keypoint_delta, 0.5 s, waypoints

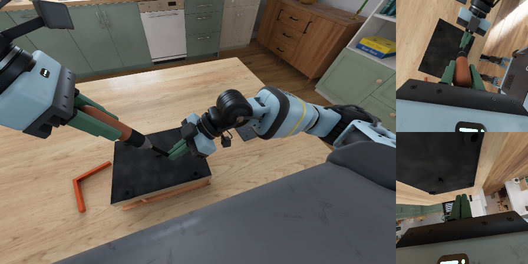R -71 365 195, -74 63 -24, 31 0 -95, 1. L -158 201 165, 42 90 15, 46 -7 -88, 32. Base. Head -18 53. Camera 551, 0 80 60, 100 0 0

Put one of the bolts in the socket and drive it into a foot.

R500498500499498495496498503 L500502501487502527516498470 B500500500 E501500
